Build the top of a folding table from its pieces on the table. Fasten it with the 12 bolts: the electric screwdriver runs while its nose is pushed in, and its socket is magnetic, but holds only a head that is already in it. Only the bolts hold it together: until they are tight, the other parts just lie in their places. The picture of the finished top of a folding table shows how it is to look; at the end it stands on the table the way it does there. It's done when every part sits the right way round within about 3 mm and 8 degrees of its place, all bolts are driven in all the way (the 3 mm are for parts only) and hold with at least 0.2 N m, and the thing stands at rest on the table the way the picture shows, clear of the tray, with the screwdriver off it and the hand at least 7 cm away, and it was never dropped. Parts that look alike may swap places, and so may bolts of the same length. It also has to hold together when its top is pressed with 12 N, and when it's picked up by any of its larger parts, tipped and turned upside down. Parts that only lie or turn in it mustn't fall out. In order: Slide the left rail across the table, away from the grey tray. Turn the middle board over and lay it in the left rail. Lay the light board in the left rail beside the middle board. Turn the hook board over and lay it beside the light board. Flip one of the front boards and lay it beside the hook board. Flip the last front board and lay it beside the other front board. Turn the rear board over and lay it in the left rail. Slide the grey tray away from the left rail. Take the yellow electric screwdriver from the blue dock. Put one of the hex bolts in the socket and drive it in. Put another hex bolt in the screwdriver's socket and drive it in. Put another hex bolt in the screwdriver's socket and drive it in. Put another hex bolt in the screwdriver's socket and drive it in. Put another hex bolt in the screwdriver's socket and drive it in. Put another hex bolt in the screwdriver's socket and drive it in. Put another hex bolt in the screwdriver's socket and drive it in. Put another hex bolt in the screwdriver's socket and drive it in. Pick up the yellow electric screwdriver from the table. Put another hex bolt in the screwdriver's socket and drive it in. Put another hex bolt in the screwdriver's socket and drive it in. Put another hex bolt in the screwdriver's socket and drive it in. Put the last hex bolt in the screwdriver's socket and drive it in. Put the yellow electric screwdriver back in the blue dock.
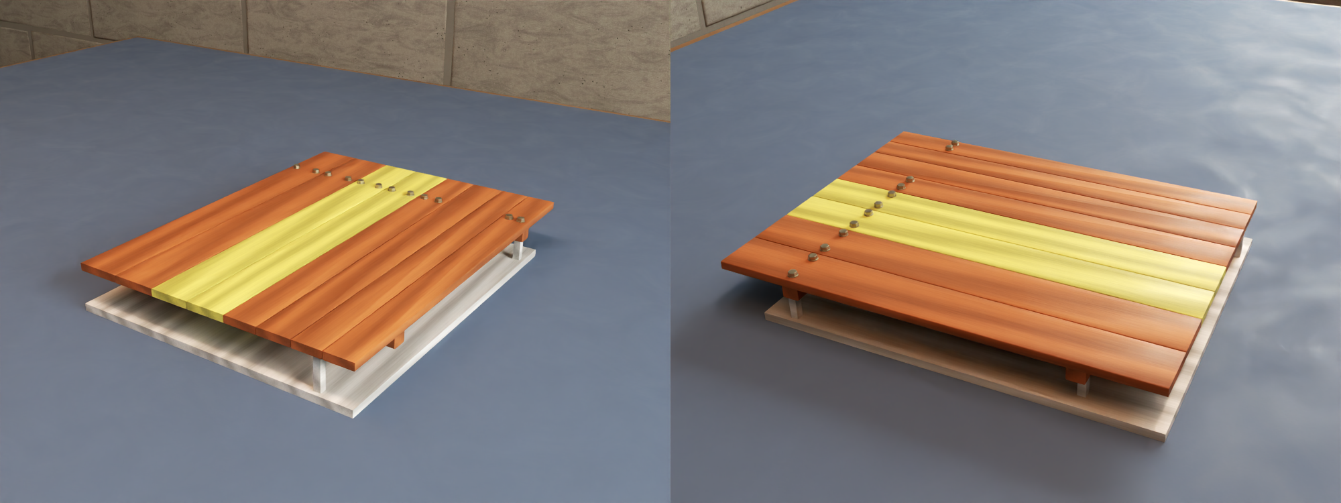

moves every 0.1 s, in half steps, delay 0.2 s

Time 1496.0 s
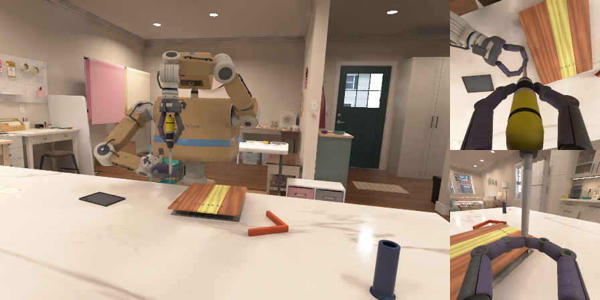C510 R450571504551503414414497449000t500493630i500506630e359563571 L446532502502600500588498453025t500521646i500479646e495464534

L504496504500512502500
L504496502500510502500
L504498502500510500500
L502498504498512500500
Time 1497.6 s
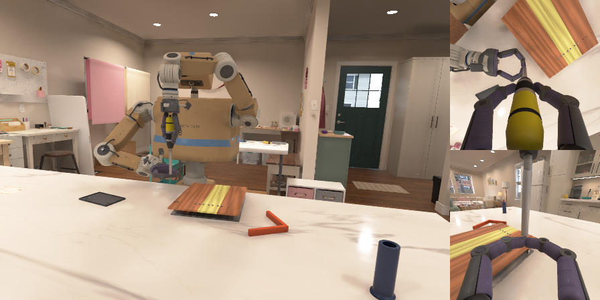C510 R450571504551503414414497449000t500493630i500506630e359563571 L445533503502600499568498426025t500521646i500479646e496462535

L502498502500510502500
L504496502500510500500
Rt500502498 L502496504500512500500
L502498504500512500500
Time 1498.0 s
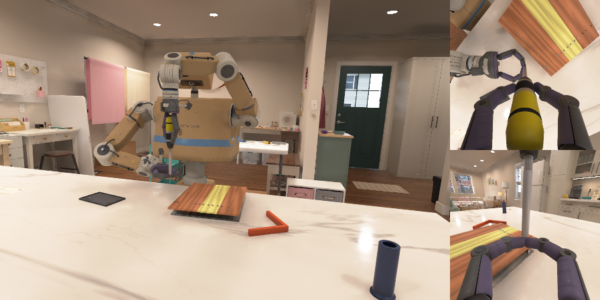C510 R450571504551503414414497449000t500493630i500506630e359563571 L445533503501600500560499420025t500521646i500479646e497462534

L502496502500512500500
L504496502498512500500
L502496502498512500500
L502498504500512500500
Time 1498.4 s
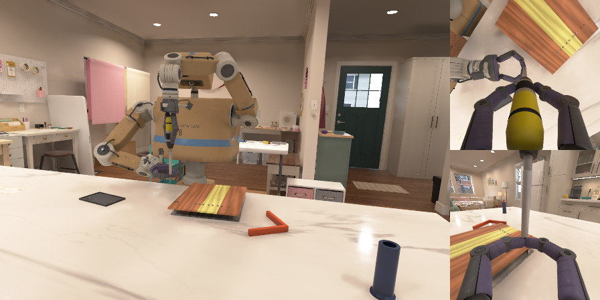C510 R450571504551503414414497449000t500493630i500506630e359563571 L445533503502600499553499415025t500521646i500479646e497462535

L502498504500512500500
L502496502500512500500
L502496502500512502500
L502496502500510502500
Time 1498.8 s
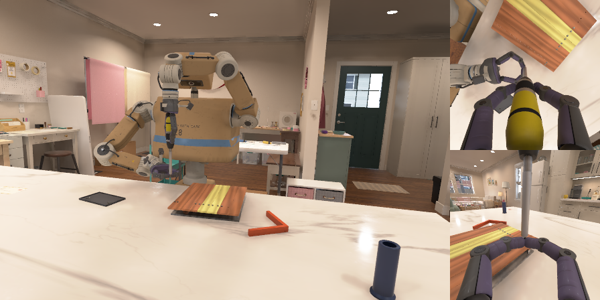C510 R450571504551503414414497449000t500493630i500505630e359563571 L445533504502600499545498411025t500521646i500479646e497461535

L504498504500512500500
L502498504500512500500
L502496502500512500500
L502496502500512500500
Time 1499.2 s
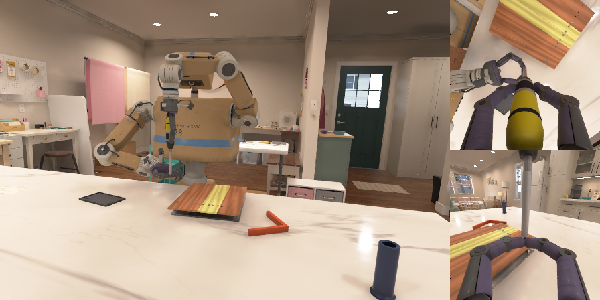C510 R450571504551503414414497449000t500493630i500505630e359563571 L445533504501600499538498408025t500521646i500479646e497461536

L502498502500510500500
L502498504500502502500
L502496504500496502500
L502496502500496500500
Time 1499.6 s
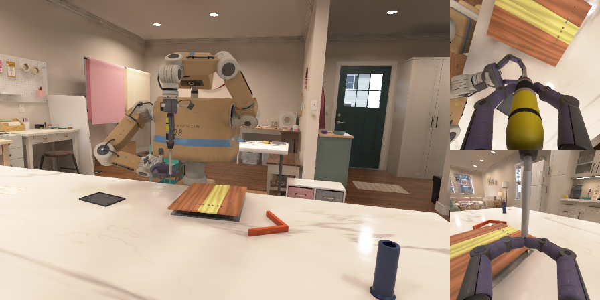C510 R450571504551503414414497449000t500493630i500505630e359563571 L445533504502600499530498405025t500521646i500479646e497461536

L502496502
hold
hold
Le483540467
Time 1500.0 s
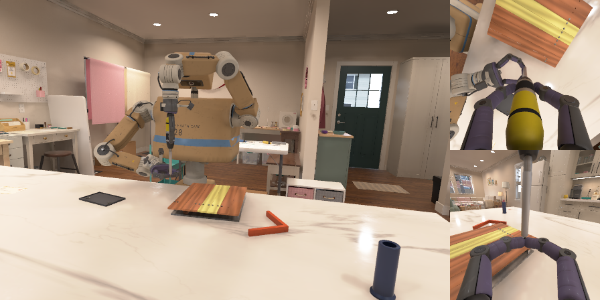C510 R450571504551503414414497449000t500493630i500505630e359563571 L445533504502600499532498405025t500521646i500479646e497461536

hold
hold
hold
hold
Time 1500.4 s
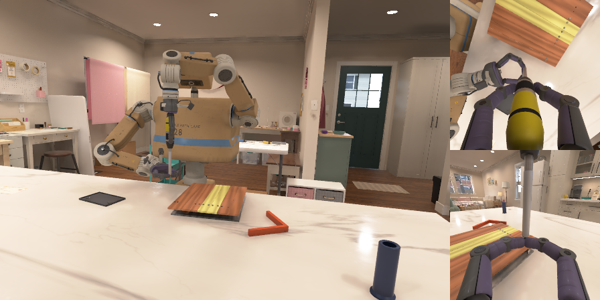C510 R450571504551503414414498449000t500493630i500505630e359562571 L445533504501600499532499405025t500521646i500479646e496465532

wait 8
Ri500496497
hold
L504496502
L504494502e498496506
hold
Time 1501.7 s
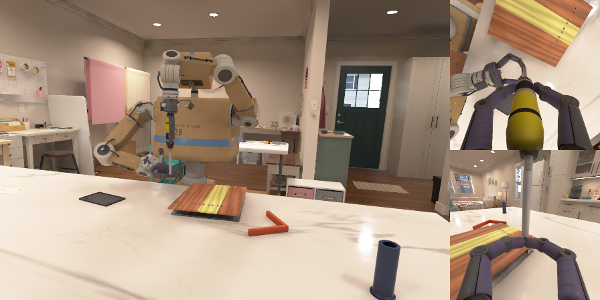C510 R450571504551503414414497449000t500493630i500506630e359562571 L445533504501600499532498405025t500521646i500479646e496465532

L502496504
hold
hold
hold
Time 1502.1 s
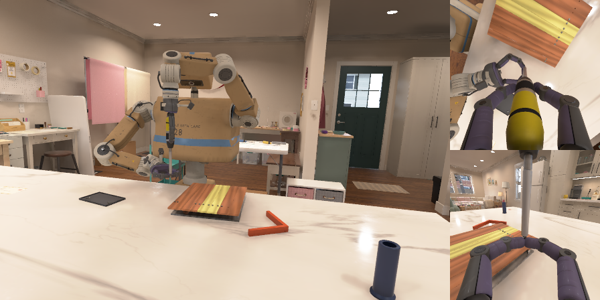C510 R450571504551503414414497449000t500493630i500506630e359562571 L445532504501600499532498405025t500521646i500479646e496464532

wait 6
R502498502
R500502502
R500506502
R502510502
R502510504
R500510506
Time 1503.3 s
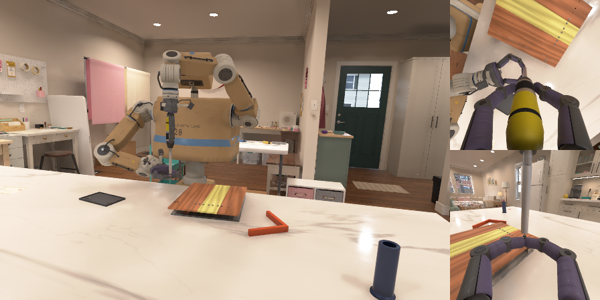C510 R450573504551503414414497449000t500493630i500506630e359563571 L445532504501600499532498405025t500521646i500479646e496464532

R497510510
R493508515
R495502514
hold
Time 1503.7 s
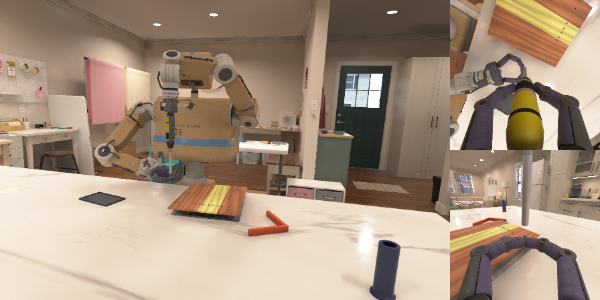C510 R449575505551503414414497449000t500493630i500506630e359564573 L445532504501600499532498405025t500521646i500479646e496464532

hold
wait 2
R500498502
hold
hold
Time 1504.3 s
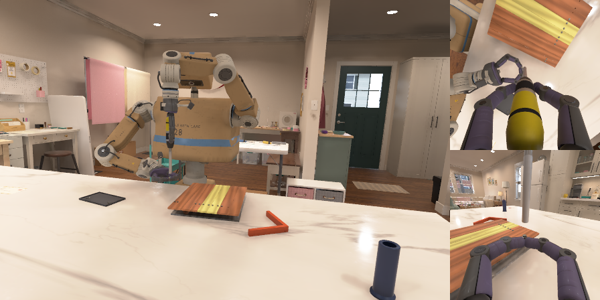C510 R448576506551503414414497449000t500493630i500506630e359564574 L445532504501600499532498405025t500521646i500479646e496464532

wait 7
R504496502 L502496502500496500500
R506496502 L504494504500486502500e502494506
R508494499e505496490 L504492504500478502500
R512490499 L506492504500474502500e504492506
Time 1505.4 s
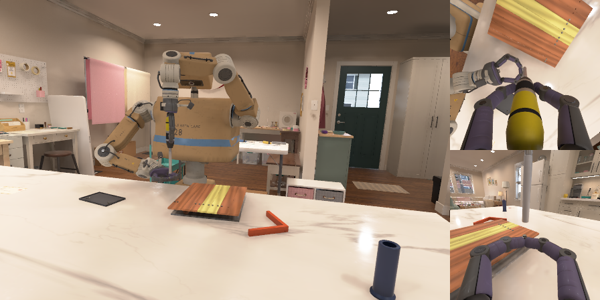C510 R449576506551503414414497449000t500493630i500506630e359564574 L445532504501600499534499406025t500521646i500479646e496465533

R514488499 L504494502500476500500
R514488499 L504494504500484500500e500494504
R512488499
R510492501
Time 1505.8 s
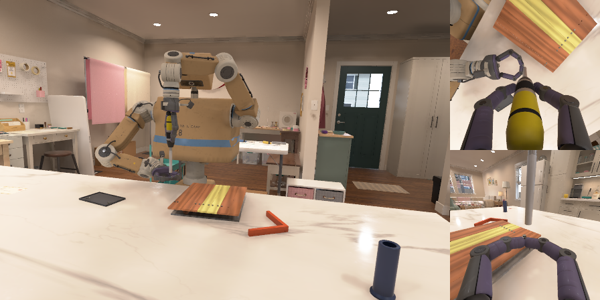C510 R450575506551503414414497449000t500493630i500506630e360564572 L445532504501600499549499413025t500521646i500479646e497463534

R506496502
L502496502
hold
R502496502
hold
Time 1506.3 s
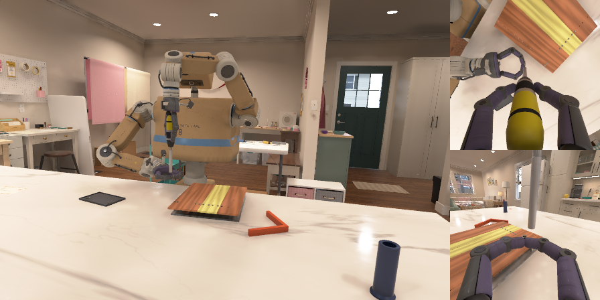C510 R452573505551503414414497449000t500493630i500506630e362564572 L445531504501600499551499414025t500521646i500479646e497462534

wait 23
Ri500496498
hold
hold
hold
hold
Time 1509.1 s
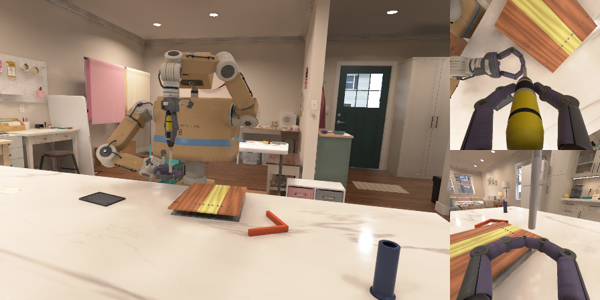C510 R452573505551503414414497449000t500493630i500506630e362564572 L445531504501600499551499414025t500521646i500479646e497462534

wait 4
R502498502
R502500502
R502502504
R498502506
R497500508
R495500510500496500500
R495500508500492500500
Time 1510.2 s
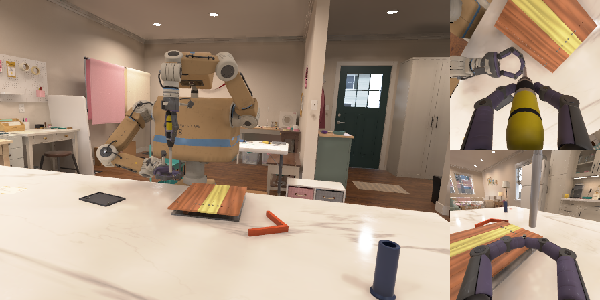C510 R452574506551503414414497449000t500493630i500506630e362565572 L445531504501600499551499414025t500521646i500479646e497462534

R492502505500486502500
R492506501500482502500
R488506497500478502500
R486508497502476502500e457450483
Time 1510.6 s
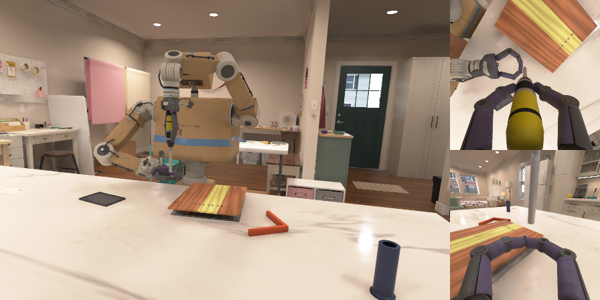C510 R451574507554503416416497446000t500493630i500506630e357562572 L445531504501600499551499414025t500521646i500479646e497462534

R482506499504476504500 L502496502498498500500
R476504504504478504500 Le502496504
R471502508504480506500 Le504492504
R467500511506480506500t500503498 Le502494504
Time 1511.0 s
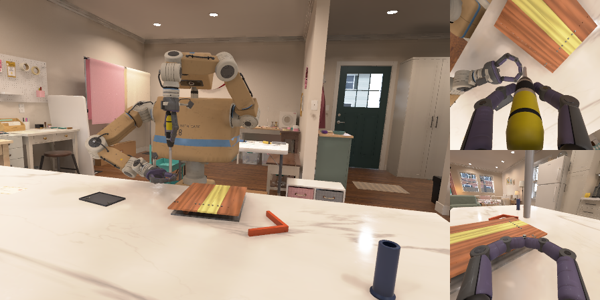C510 R447577507568505427427497432000t500493630i500506630e349553570 L445531504501600499552499414025t500521646i500479646e497462534

R463498515507480508500
R459498517505482510500
R455498521507484510500
R452496526507486510500 L504496504500500502500
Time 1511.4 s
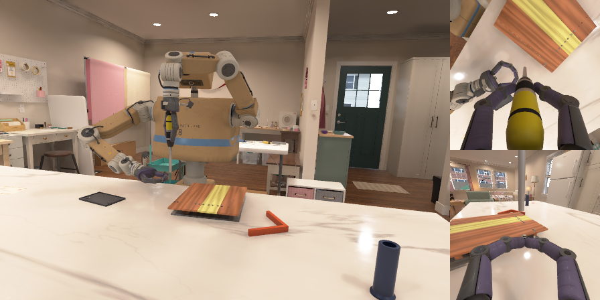C510 R440577509578511438438497422000t500493630i500506630e340542572 L445531504501600498552498415025t500521646i500479646e498461535

R448494528507486510500
R448492528507488512500
R442490532507490514500e467448537
R440490535507492514500
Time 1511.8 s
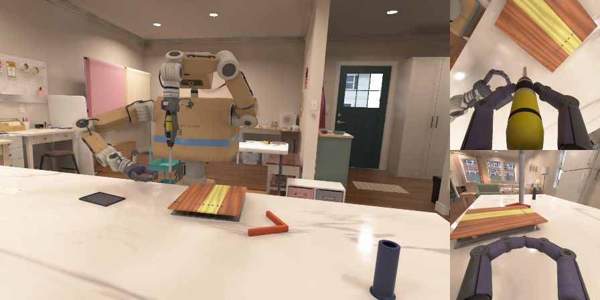C510 R429578515583519447447497416000t500493630i500506630e331533578 L445531504500600499552499415025t500521646i500479646e499461534

R438488535507492514500
R437486537507494514500
R435486539507496514500
R433484539509496515500
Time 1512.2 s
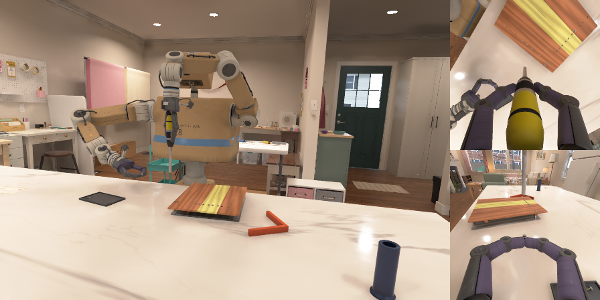C510 R415576522583530453452497412000t500493630i500506630e324523588 L445531504500600499552499414025t500521646i500479646e499461535

R431484541509498517500t500503499
R433484543509500517500
R431482541507500518500
R431480541509500517500i500495497
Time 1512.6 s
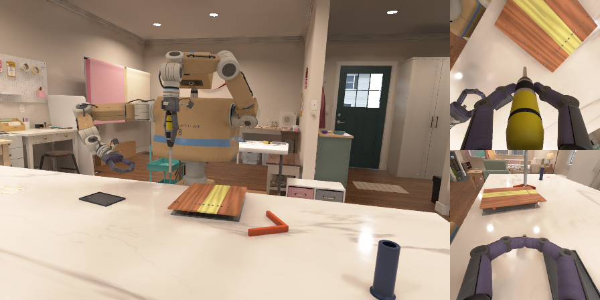C510 R399574530580541457454497411000t500493630i500506630e320516603 L445531504500600499552499414025t500521646i500479646e499461534

R431482539509502517500
R431482539509504517500
R433480539509506517500
R437480537511506517500
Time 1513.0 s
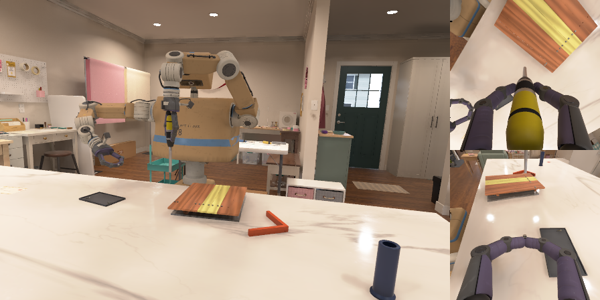C510 R384571539574553458452497412000t500493630i500506630e320513620 L445531504500600499552499414025t500521646i500479646e499461534

R438480535511506519500
R442482530511506519500e505508518
R444482526511506517500
R448482524511506517500
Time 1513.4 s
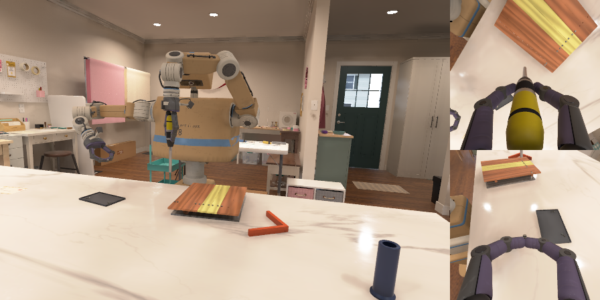C510 R369567548564565459448497414000t500493630i500506630e321514630 L445531504500600499552499414025t500521646i500479646e499461534

R451482520511506519500 L502496502
R459486515511504519500
R465488509511502519500
R470490504513500519500
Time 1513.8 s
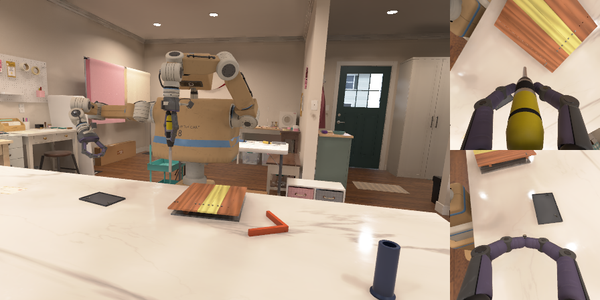C510 R358564553555574461444498417000t500494630i500505630e322515633 L445531504500600498552499415025t500521646i500479646e498461535

R478492498513498519500
R485496491513496519500
R493498482514492521500e492468440
R502502478512488521500
